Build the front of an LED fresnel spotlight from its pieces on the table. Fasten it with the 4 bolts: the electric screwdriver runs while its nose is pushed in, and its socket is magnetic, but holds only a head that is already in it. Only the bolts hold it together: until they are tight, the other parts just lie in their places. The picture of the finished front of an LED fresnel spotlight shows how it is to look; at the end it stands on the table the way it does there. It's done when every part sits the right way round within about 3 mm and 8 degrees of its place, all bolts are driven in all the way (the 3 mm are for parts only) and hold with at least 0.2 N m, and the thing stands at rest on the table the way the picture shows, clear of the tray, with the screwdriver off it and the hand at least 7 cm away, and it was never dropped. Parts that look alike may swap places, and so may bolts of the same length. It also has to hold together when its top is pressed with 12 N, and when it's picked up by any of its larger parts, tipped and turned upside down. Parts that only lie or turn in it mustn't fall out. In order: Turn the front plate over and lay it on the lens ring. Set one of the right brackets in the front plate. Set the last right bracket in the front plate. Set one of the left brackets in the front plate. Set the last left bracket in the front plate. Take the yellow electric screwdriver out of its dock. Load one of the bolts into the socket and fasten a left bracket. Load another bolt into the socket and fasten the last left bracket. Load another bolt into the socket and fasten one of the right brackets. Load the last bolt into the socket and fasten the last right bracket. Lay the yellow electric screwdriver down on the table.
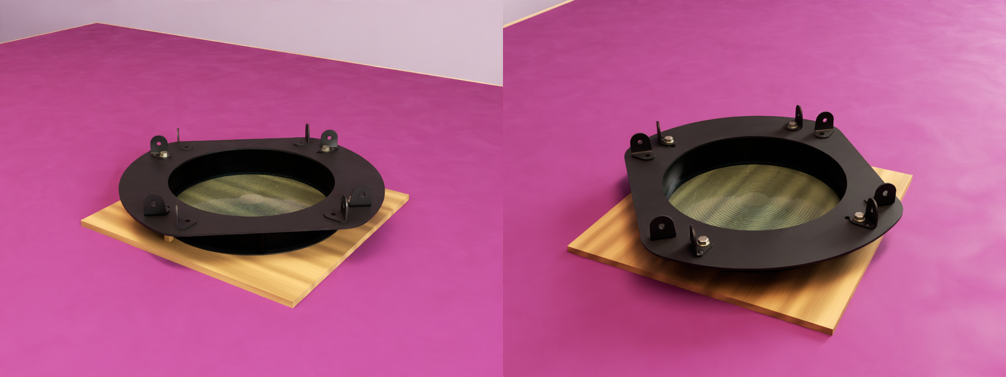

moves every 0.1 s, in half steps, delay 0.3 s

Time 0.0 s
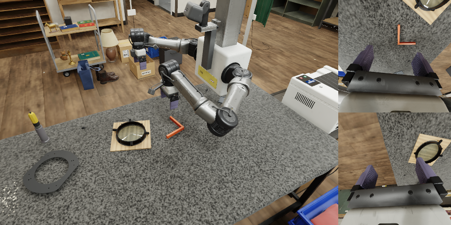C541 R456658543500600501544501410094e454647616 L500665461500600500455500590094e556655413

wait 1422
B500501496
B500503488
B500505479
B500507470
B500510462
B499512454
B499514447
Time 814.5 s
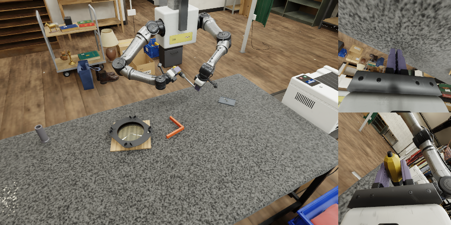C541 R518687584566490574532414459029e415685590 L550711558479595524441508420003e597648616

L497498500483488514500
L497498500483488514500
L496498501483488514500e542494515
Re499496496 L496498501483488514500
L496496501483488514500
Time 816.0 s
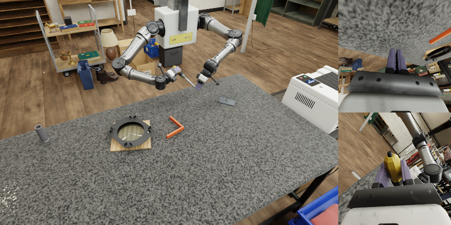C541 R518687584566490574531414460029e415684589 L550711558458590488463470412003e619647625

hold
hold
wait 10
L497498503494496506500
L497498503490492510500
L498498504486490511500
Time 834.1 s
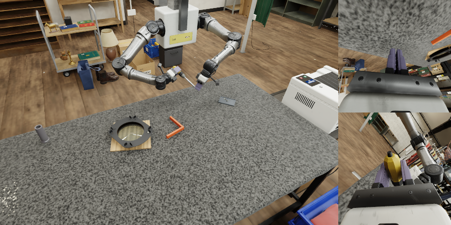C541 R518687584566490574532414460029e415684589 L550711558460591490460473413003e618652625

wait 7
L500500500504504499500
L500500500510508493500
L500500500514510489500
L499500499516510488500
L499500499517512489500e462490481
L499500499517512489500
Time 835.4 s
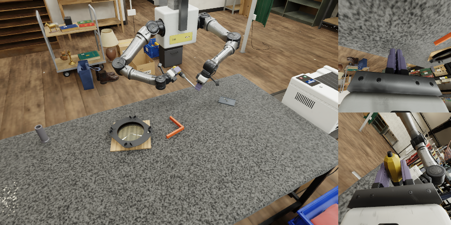C541 R518687584566490574532414460029e415684589 L550711559462592496456478413003e616652624

L499500499516512488500
L500498497516512488500
L501500499516512488500
L501502499516510488500
L503502500513508490500
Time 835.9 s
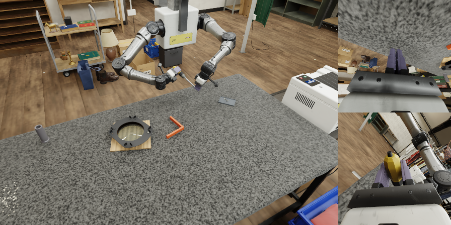C541 R518687584567490574532414460029e415684589 L550711558472595513446496416003e607650620

hold
hold
L500500500
hold
hold
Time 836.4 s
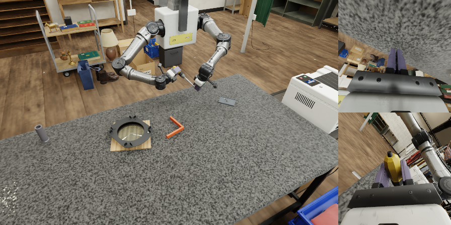C541 R518687584566490574532414460029e415685589 L550711558480595525440508420002e597651616

hold
hold
hold
hold
hold
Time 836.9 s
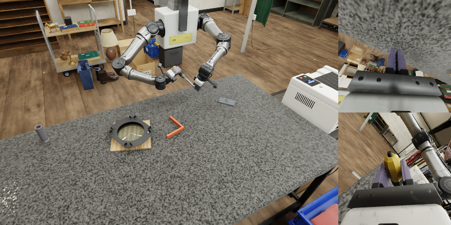C541 R518687584566490574532414460029e415684589 L550711558480595525440508420003e597651616

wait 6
L503502497
L506504494
L510506493
L509508495
L506506497
hold
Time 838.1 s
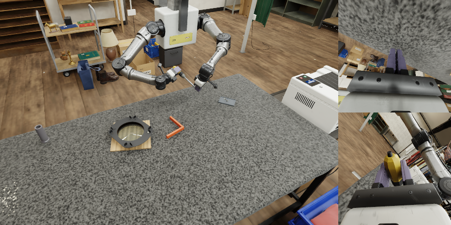C541 R518687584566490574532414460029e415685589 L550711557480595525440508420003e597651616

hold
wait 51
L501500499506504494500
L501500499513510490500
L499500499517512489500
L497500500517512489500
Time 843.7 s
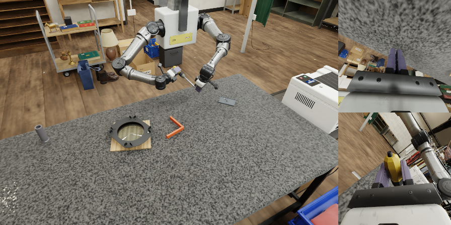C541 R518687584566490574532414460029e415685589 L551712557480595525440508420003e597652616

L499500501512508492500
hold
hold
L501498499
hold
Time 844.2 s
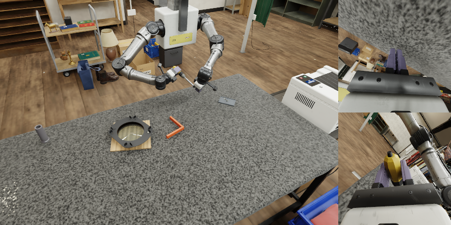C541 R518687584566490574532414460029e415685589 L551712557490592538435523428003e585653614

hold
hold
hold
hold
hold
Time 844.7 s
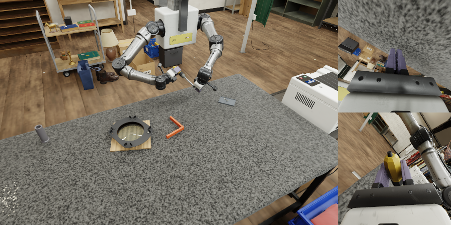C541 R518687584566490574532414460029e415685589 L552712557491592538435523428003e584653614

L497500503
L494498506503498500500
L494498506
L496498504
L497498503
hold
L499498501
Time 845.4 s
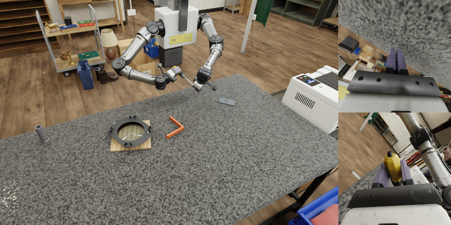C541 R518687584566490574532414460029e415685589 L551712558490592539435524428003e584653614

L499498501497498503500
L499498501491494505500
L499498501487492510500e549486508
L499498501484490512500
L500498500484488512500
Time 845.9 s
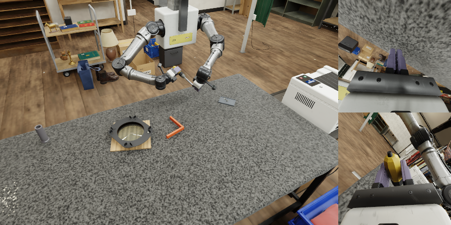C541 R518687584566490574532414460029e415685589 L550711558489592537436522427003e586653614

L499498499484488512500
L499500499483488511500
L500500500483488511500
L501498501484488512500
L501498501484488512500
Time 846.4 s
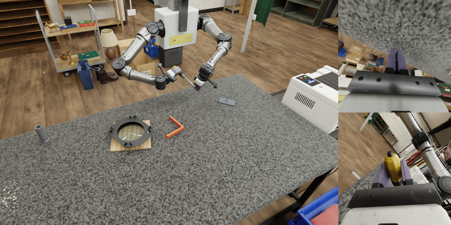C541 R518687584566490574532414460029e415685589 L550711558477595523442505419003e599651617

L500500500486488511500
L500500500486490511500
L499500501487490510500
L499500501491494505500
hold
